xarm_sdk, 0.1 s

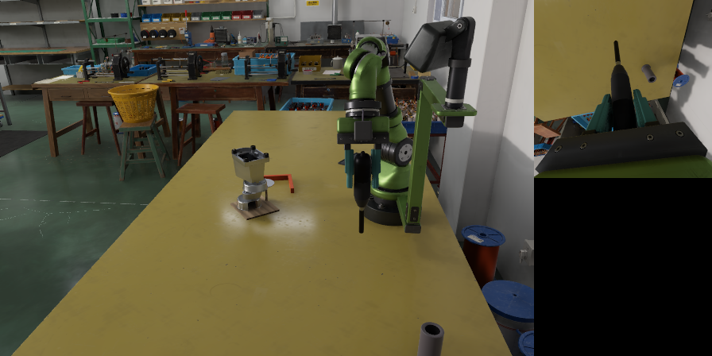R 121 472 312, -3 33 -94, -100 2 4, 37. Camera 173 1244 648, 16 -91 -39, -99 -16 -4
arm.set_servo_cartesian([120.8, 471.5, 311.6, 177.7, 19.3, -91.8])
arm.set_gripper_position(334)

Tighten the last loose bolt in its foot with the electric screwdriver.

arm.set_servo_cartesian([153.7, 432.5, 318.8, 179.3, 16.6, -104.3])
arm.set_gripper_position(0)
